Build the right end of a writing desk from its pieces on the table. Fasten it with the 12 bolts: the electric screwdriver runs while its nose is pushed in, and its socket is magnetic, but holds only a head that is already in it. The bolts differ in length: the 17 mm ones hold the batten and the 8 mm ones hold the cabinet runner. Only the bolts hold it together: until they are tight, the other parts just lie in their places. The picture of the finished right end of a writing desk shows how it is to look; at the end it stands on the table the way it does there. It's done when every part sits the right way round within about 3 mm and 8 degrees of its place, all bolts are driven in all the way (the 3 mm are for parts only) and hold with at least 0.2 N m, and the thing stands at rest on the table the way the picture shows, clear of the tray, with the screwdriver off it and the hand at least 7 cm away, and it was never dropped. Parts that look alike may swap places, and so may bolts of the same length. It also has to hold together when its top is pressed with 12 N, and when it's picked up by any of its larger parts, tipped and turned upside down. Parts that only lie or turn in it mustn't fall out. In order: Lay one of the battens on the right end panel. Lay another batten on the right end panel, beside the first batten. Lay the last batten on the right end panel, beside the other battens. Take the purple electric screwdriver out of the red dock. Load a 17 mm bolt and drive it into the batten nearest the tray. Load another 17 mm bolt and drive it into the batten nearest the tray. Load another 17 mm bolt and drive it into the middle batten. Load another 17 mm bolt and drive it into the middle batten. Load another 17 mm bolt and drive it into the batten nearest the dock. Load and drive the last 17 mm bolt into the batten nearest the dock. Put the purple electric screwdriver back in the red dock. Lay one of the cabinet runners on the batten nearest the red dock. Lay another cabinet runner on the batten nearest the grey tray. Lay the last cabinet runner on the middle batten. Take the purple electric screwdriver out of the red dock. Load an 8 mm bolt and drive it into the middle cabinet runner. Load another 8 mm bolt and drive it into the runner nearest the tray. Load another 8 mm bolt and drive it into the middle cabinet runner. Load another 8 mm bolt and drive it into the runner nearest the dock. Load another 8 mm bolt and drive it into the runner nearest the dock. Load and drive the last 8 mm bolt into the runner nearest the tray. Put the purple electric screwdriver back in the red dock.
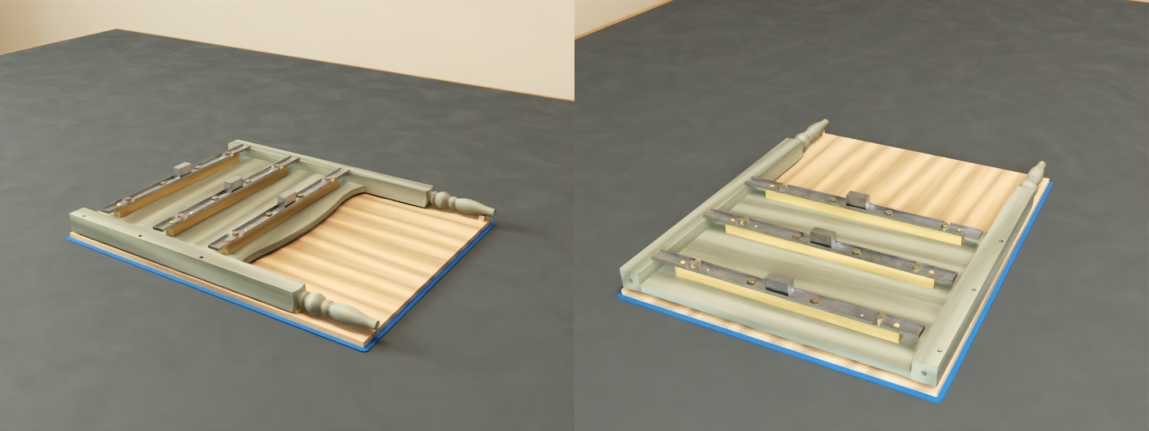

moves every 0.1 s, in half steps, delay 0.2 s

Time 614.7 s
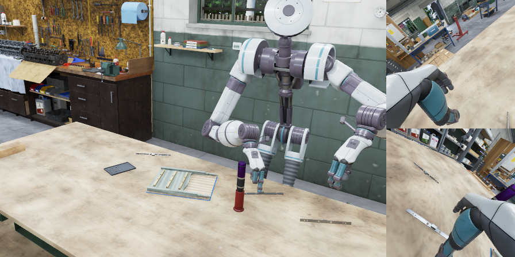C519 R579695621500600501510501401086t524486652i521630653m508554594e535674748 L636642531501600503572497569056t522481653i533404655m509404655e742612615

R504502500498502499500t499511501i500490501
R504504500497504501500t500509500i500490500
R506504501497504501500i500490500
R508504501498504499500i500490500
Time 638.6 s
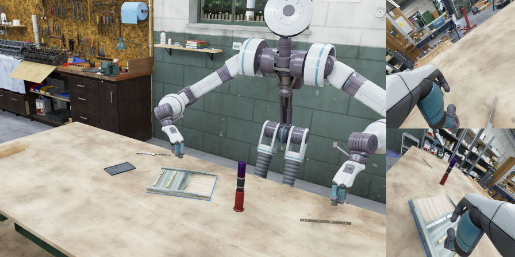C519 R483682666506600495535493407007t524538633i526578635m508554592e494632801 L645675545500600501562499578021t524473633i526417635m508445593e756615631

R452490562504552502500 L512562521500492500500t500501500i500501500
R452490562502552501500e521466565 L509546515t501497498i501507497m501500498
R451492564502552501500 L505528509t502489495i503515493m501501496
R451494565504552502500 Lt503480491i504521489
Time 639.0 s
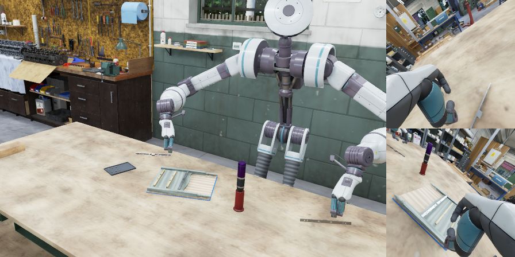C519 R472680680504600495497496400007t524538633i526578635m508554592e495621818 L649691550500600501557500582011t524464633i526421635m508445593e757621637

R451492564505552502500 L499504502t502482493i503515493m500500496
R451492564506552501500e544526533 Lt499506504i497487506m499499503
R451494565504552500500 Li497486507
R450494567504552502500 Lm500500504
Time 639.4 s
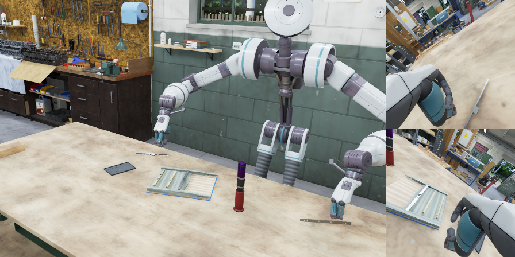C519 R460677695502600496455497411007t524538633i526578635m508554592e504620831 L649695552499600501557500582000t526452628i530436629m509446589e757623639

R451494565505552502500
R451492564505554502500
R453494560506552501500
R458496554506546501500
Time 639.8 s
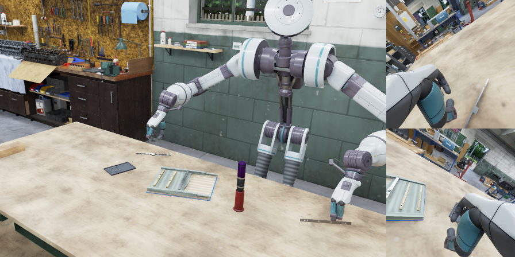C519 R451676707501600496429498430007t524538633i526578635m508554592e511626834 L649695552500600501557500582006t524461633i526423635m509446593e757623639

R464496545506538501500
R474498532504526500500
R485500519504516502500
R494502508
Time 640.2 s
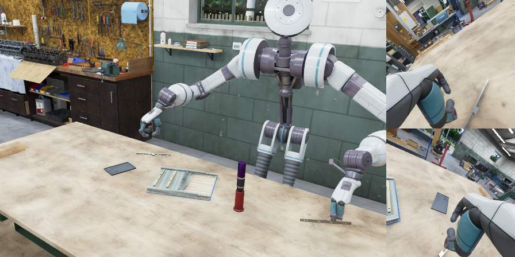C519 R442674718500600498409500458007t524538633i526578635m508554592e516632834 L649695552500600501557500582007t524462633i526422635m509446593e757623638

hold
hold
hold
R500500500
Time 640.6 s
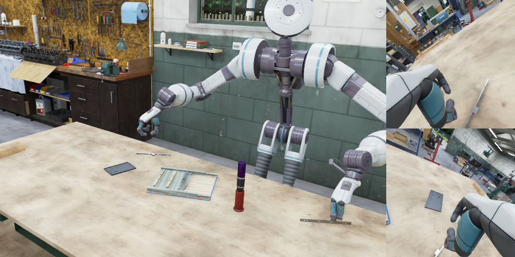C519 R440674721500600500407499464007t524538633i526578635m508554592e517633833 L649695552500600501557500582007t524462633i526422635m509446593e757623638

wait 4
R500500500500502500500
hold
hold
hold
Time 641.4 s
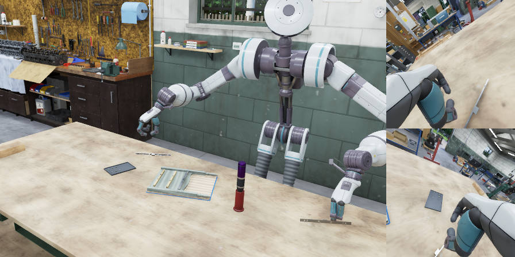C519 R440674721500600500406500465007t524538633i526578635m508554592e517633833 L649695552500600501557500582007t524462633i526422635m509446593e757623638

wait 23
Li500499500
Lt515493503i499492504m500501505
Lt543473499i498456511m498488537
Lt557452486i501420498m496436562
Lt546436468i507421486m497381539
Lt513434458i512444474m500381500
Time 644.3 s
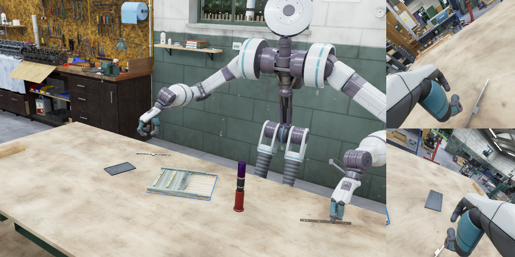C519 R440674721500600500406500465007t524538633i526578635m508554592e517633833 L649695552500600501557500582012t564440635i524381647m507435631e757623638

Lt494453466i511475482m501426475
Lt487476483i507489490m501476483
Lt491491495i503496496m500490490
Lt493497500m500493493
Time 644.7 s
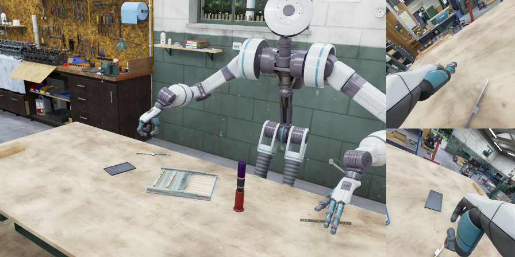C519 R440674721500600500406500465007t524538633i526578635m508554592e517633833 L649695552500600501557500582035t581377593i536325622m506318634e757623638

Lt495499502
L501500507498498499500t497499501
L503502517
L507506534500498500500
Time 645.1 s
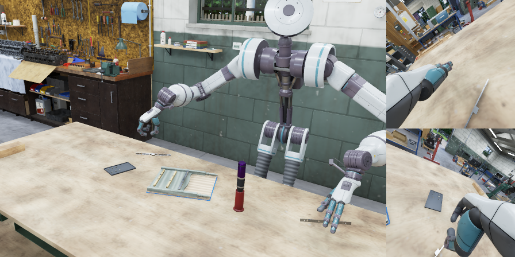C519 R440674721500600500406500465007t524538633i526578635m508554592e517633833 L649695552500600500556500583035t573373593i538323620m506310625e757623639

L510508551t500500499
L515512568500496500500t501500500
L518514581t500500499
L518516587501496498500t499500500
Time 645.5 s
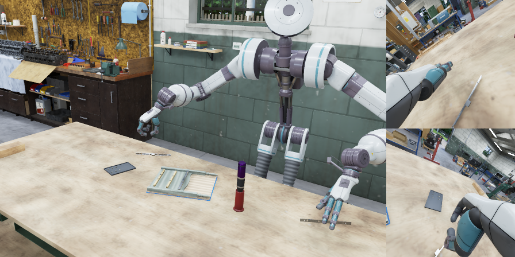C519 R440674721500600500406500465007t524538633i526578635m508554592e517633833 L651696562500600500555500584035t573372592i538323620m506310625e762621644

L517514589501494498500t499500500
L517516589
L518516587500496500500
L516520577501496498500
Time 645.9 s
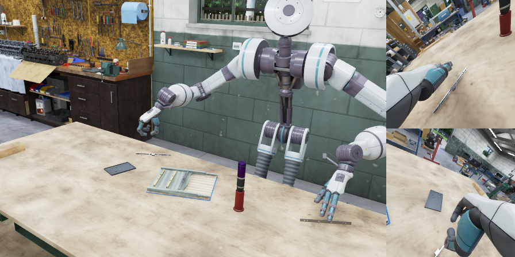C519 R440674721500600500406500465007t524538633i526578635m508554592e517633833 L655699581500600500552500586035t572372592i538323620m506310625e769621656

L513526563501496498500
L509528544
L505530528
L502524516
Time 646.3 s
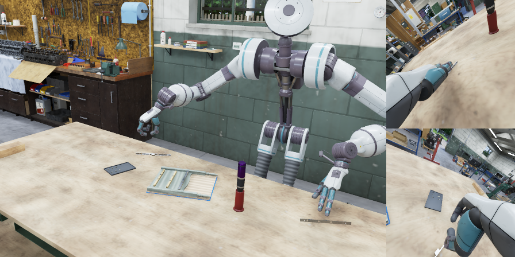C519 R440674721500600500406500465007t524538633i526578635m508554592e517633833 L658704595500600499549501587035t572372592i538323620m506310625e772625668

L501518507
L501510503
hold
L500500500
